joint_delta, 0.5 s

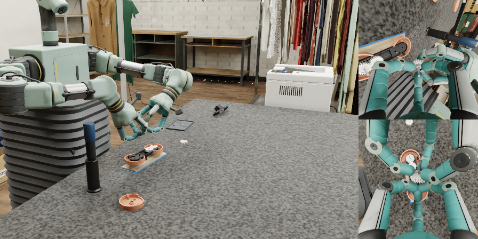R joints 91 49 -94 118 -107 60 -77, 482 -99 120, 20 54 -82, 67 -69 -29, 0, tips 0 -9 132, 6 4 133, -6 3 132. L joints 78 18 -76 78 -85 84 -46, 491 -77 142, -33 -69 -64, 39 -72 58, 15, tips 0 16 132, 13 -8 132, -13 -8 132. Torso joints 268. Base. Camera 1103 -1154 555, -38 88 -30, 92 40 0

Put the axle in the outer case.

Rt500503499i496497497m504498497 L500501500501500500501493t500496500i496502500m504502500
